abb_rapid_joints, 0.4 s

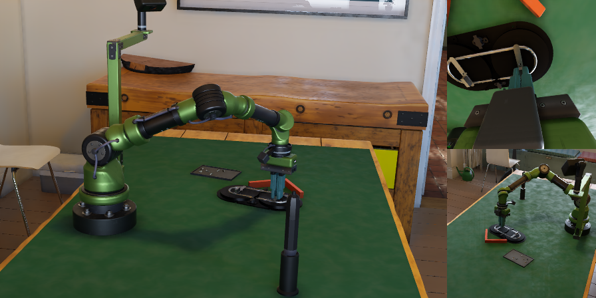R joints 8 61 60 81 -78 81 -37, 454 221 796, 0 0 -100, 95 -32 0, 6. Camera 495 -1532 1449, -11 95 -29, 99 12 3
MoveAbsJ [8.4,61.4,59.7,81.3,-77.7,81.1,-36.6], vmax, fine, tool0;
g_MoveTo 6.0;

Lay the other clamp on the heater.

MoveAbsJ [8.5,61.6,59.6,81.5,-77.8,80.8,-36.3], vmax, fine, tool0;
g_MoveTo 21.0;
